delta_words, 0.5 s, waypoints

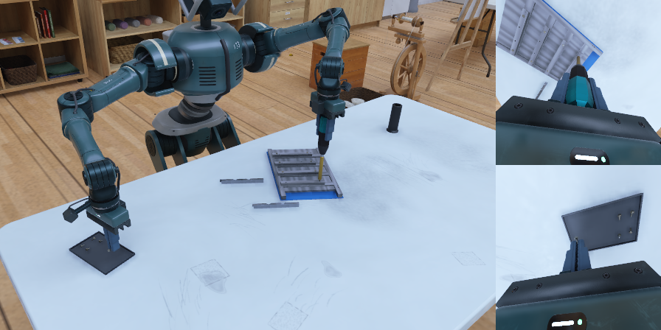R -317 761 895, 2 100 2, -79 1 62, 2. L 249 619 1262, 1 100 0, 48 -1 -88, 33. Base. Camera 1575, 1 50 86, 100 -3 0

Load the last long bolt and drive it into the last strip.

R right 38 up 14 away 40 tipaway 5 ccw 19 tipright 8 close 2 L down 4 tipaway 0 close 33 B500500500
